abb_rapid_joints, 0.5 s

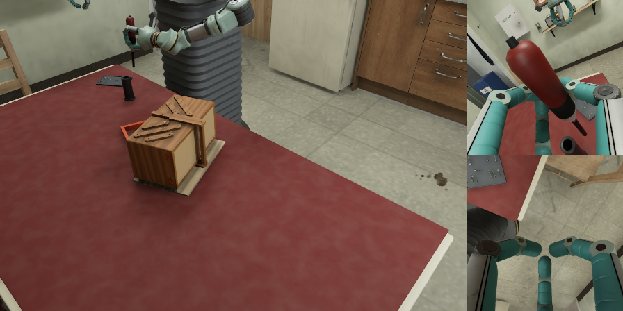R joints 106 61 -100 114 -123 110 -68, 453 -328 291, 9 -6 -99, -8 -99 6, 12, tips 0 -14 132, 12 7 132, -12 7 133. L joints 76 56 -100 99 -1 43 139, 508 109 282, 18 -98 -7, -98 -18 0, 17, tips 0 29 145, 5 -9 140, -6 -9 140. Torso joints 400. Base. Camera 1345 1459 835, -58 -54 -61, -67 74 -1
T_ROB_R: MoveAbsJ [106.4,60.6,-99.7,114.5,-122.7,110.4,-67.9], vmax, fine, tool0;
T_ROB_R: g_MoveTo 12.1;
T_ROB_R: Set_thumb [0.0,-14.1,132.5];
T_ROB_R: Set_index [12.1,7.2,132.2];
T_ROB_R: Set_middle [-12.2,6.7,132.8];
T_ROB_L: MoveAbsJ [75.7,56.0,-100.2,98.8,-1.3,42.9,139.4], vmax, fine, tool0;
T_ROB_L: g_MoveTo 17.2;
T_ROB_L: Set_thumb [0.0,28.7,145.4];
T_ROB_L: Set_index [5.4,-8.6,140.1];
T_ROB_L: Set_middle [-6.3,-8.9,140.0];
Set_torso [400.4];
Set_base [0.0,0.0,0.0];

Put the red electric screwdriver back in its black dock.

T_ROB_R: MoveAbsJ [106.3,60.8,-99.8,114.4,-122.7,110.3,-68.0], vmax, fine, tool0;
T_ROB_R: g_MoveTo 12.0;
T_ROB_R: Set_thumb [0.0,-14.1,132.4];
T_ROB_R: Set_index [12.2,7.3,132.1];
T_ROB_R: Set_middle [-12.1,7.5,132.7];
T_ROB_L: MoveAbsJ [75.9,55.9,-100.3,98.9,-1.2,42.7,139.6], vmax, fine, tool0;
T_ROB_L: g_MoveTo 2.2;
T_ROB_L: Set_thumb [0.0,0.5,130.9];
T_ROB_L: Set_index [-4.5,6.6,130.7];
T_ROB_L: Set_middle [3.7,6.5,130.8];
